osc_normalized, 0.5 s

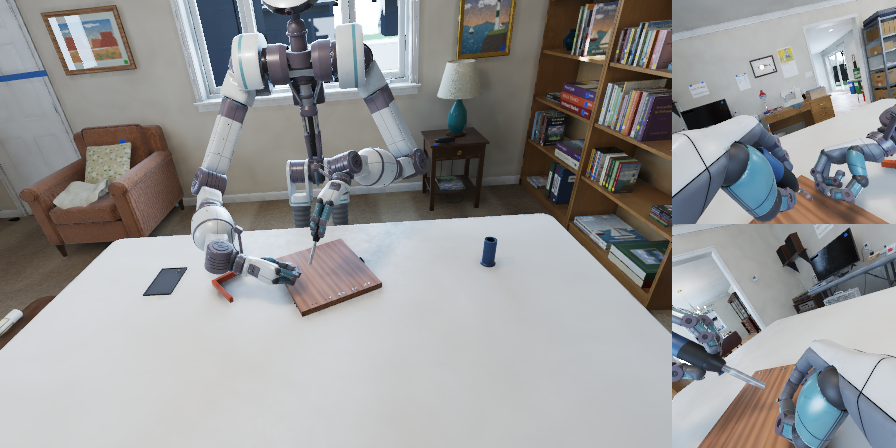R 591 -19 56, -47 75 -46, 84 55 2, 0, tips 24 49 132, 28 65 135, 9 55 84. L 544 60 178, 36 -32 -88, -92 3 -39, 21, tips 21 -36 153, 33 -80 155, 9 -76 154. Base. Camera 1546 199 760, -87 -7 -49, -3 100 -9

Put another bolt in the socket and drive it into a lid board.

[0.066, 0.153, 0.003, 0.032, 0.064, -0.055, 1.00, 0.000, 0.000, 0.000, 0.000, 0.000, 0.000, 0.000, 0.000, 0.000, 0.000, 0.000, 0.000, 0.000, 0.000, 0.000, 0.90, 0.000, 0.000, 0.000, 0.000, 0.000, 0.000, 0.000, 0.000, 0.000, 0.000, 0.000, 0.000]
